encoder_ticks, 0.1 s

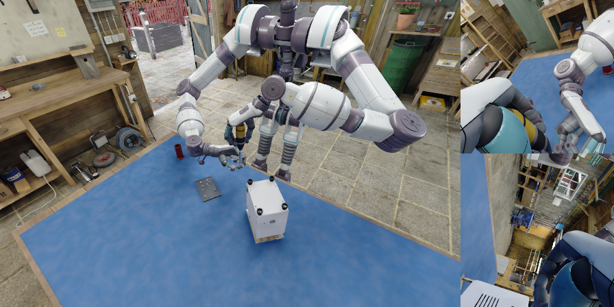R joints 46 40 -67 95 -38 57 4, 511 68 172, 31 93 -20, -93 33 13, 0, tips 24 51 133, 28 65 134, 9 55 82. L joints 57 49 -55 133 55 -75 28, 505 62 320, 1 -1 -100, -72 70 -1, 27, tips 23 -32 153, 33 -78 155, 10 -81 154. Torso joints 564. Base. Camera 1087 481 843, -60 -49 -64, -60 80 -5
2575,2498,1283,3130,1612,2701,2096,0,24,51,133,28,65,134,9,55,82,2698,2604,1427,3557,2669,1194,2366,27,23,-32,153,33,-78,155,10,-81,154,564,0,0,2048

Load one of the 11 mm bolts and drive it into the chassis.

2575,2498,1283,3131,1612,2700,2096,1,25,53,132,29,64,133,9,55,82,2699,2604,1427,3557,2670,1193,2366,12,25,-61,144,31,-65,151,9,-65,147,564,0,0,2048
